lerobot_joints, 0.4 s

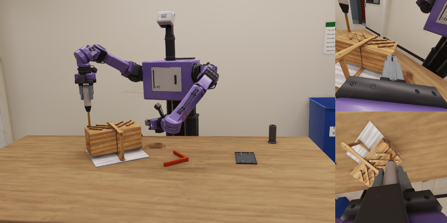R joints 127 31 52 70 -23 -104 46, 599 -240 1073, 1 0 -100, 26 -97 1, 35. L joints 96 20 39 58 61 -110 89, 514 60 937, -49 -86 -15, -87 50 0, 2. Torso joints 729. Base. Camera 1859 765 1324, -89 -39 -21, -40 92 -4
{"right_j1.pos": 126.6, "right_j2.pos": 30.8, "right_j3.pos": 52.2, "right_j4.pos": 70.3, "right_j5.pos": -22.9, "right_j6.pos": -104.2, "right_j7.pos": 45.7, "right_grip.pos": 38, "left_j1.pos": 95.9, "left_j2.pos": 20.1, "left_j3.pos": 39.2, "left_j4.pos": 58.3, "left_j5.pos": 60.5, "left_j6.pos": -109.6, "left_j7.pos": 89.0, "left_grip.pos": 2, "t1.pos": 728.8, "forward.pos": 0.0, "left.pos": 0.0, "turn_left.pos": 0.0}

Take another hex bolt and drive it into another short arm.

{"right_j1.pos": 126.1, "right_j2.pos": 31.0, "right_j3.pos": 52.1, "right_j4.pos": 70.7, "right_j5.pos": -23.4, "right_j6.pos": -103.3, "right_j7.pos": 45.3, "right_grip.pos": 1, "left_j1.pos": 95.8, "left_j2.pos": 20.0, "left_j3.pos": 39.3, "left_j4.pos": 58.1, "left_j5.pos": 60.6, "left_j6.pos": -109.7, "left_j7.pos": 89.1, "left_grip.pos": 0, "t1.pos": 728.6, "forward.pos": 0.0, "left.pos": 0.0, "turn_left.pos": 0.0}
